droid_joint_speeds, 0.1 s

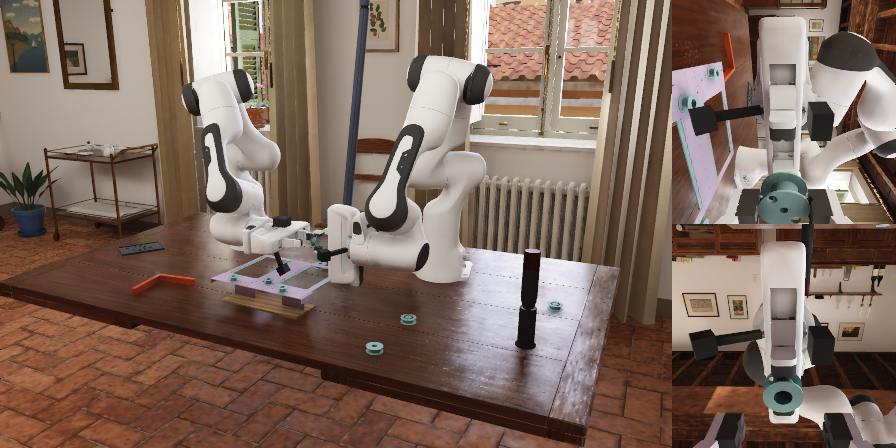R joints 8 32 29 119 114 62 -159, 500 133 209, 0 100 0, -100 0 0, 47. L joints -33 21 30 139 82 83 -66, 500 180 210, 0 -100 0, 0 0 100, 28. Camera 1797 916 669, -85 -45 -27, -46 89 -1

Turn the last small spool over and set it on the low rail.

[0.06, 0.05, 0.01, -0.08, 0.04, -0.06, -0.01, 0.42, 0.00, 0.00, 0.00, 0.00, 0.00, 0.00, 0.00, 0.72]
